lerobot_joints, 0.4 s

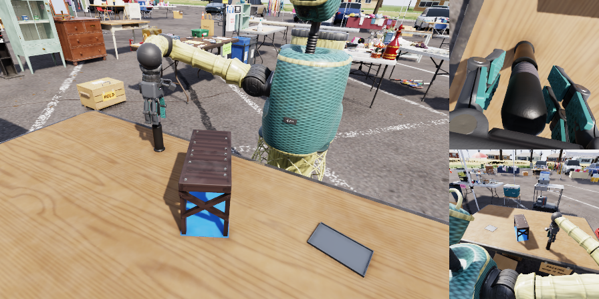R joints 156 76 37 120 -74 -94 113, 560 -462 152, 0 -1 -100, 97 24 0, 58. Torso joints 434. Base. Camera 1244 162 564, -77 -36 -53, -45 89 5
{"j1.pos": 155.8, "j2.pos": 76.2, "j3.pos": 36.6, "j4.pos": 119.5, "j5.pos": -73.7, "j6.pos": -93.6, "j7.pos": 113.3, "grip.pos": 52, "t1.pos": 433.9, "forward.pos": 0.0, "left.pos": 0.0, "turn_left.pos": 0.0}

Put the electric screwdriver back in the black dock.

{"j1.pos": 158.6, "j2.pos": 74.2, "j3.pos": 37.9, "j4.pos": 117.4, "j5.pos": -70.0, "j6.pos": -96.6, "j7.pos": 112.7, "grip.pos": 52, "t1.pos": 433.9, "forward.pos": 0.0, "left.pos": 0.1, "turn_left.pos": 0.0}
